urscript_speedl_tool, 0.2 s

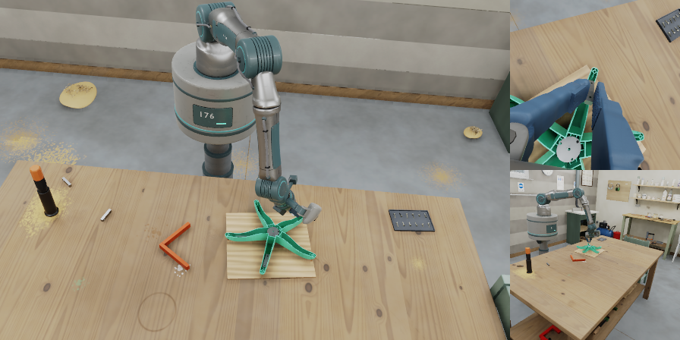R 212 1197 1024, 44 83 34, 68 -7 -73, 10. Base. Camera 1283, 4 70 71, 100 -6 0

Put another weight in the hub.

speedl(in_tool([-0.002, 0.000, 0.009, -0.02, 0.00, -0.01]), a=5)
rq_move(238)
set_base([0.000, 0.000, 0.00])
